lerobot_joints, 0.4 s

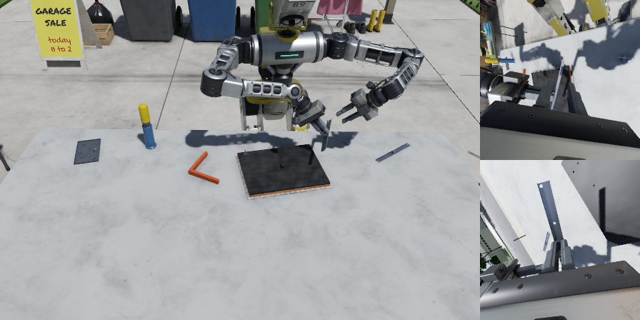R joints 95 24 -103 119 -121 42 135, 386 88 141, 28 63 -73, -31 -66 -69, 7. L joints 81 66 -80 110 -50 78 16, 348 167 176, -29 -64 -71, 30 64 -71, 28. Torso joints 337. Base. Camera 1444 -389 978, -74 11 -66, 14 99 0
{"right_j1.pos": 95.1, "right_j2.pos": 23.8, "right_j3.pos": -102.8, "right_j4.pos": 118.9, "right_j5.pos": -120.7, "right_j6.pos": 42.4, "right_j7.pos": 135.1, "right_grip.pos": 6, "left_j1.pos": 80.9, "left_j2.pos": 65.9, "left_j3.pos": -80.3, "left_j4.pos": 110.3, "left_j5.pos": -50.2, "left_j6.pos": 78.4, "left_j7.pos": 15.5, "left_grip.pos": 25, "t1.pos": 336.9, "forward.pos": 0.0, "left.pos": 0.0, "turn_left.pos": 0.0}

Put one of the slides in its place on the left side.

{"right_j1.pos": 95.1, "right_j2.pos": 23.8, "right_j3.pos": -102.7, "right_j4.pos": 118.9, "right_j5.pos": -120.7, "right_j6.pos": 42.4, "right_j7.pos": 135.1, "right_grip.pos": 0, "left_j1.pos": 81.4, "left_j2.pos": 66.1, "left_j3.pos": -79.8, "left_j4.pos": 109.3, "left_j5.pos": -49.6, "left_j6.pos": 79.8, "left_j7.pos": 15.2, "left_grip.pos": 25, "t1.pos": 336.9, "forward.pos": -0.1, "left.pos": 0.0, "turn_left.pos": 0.0}
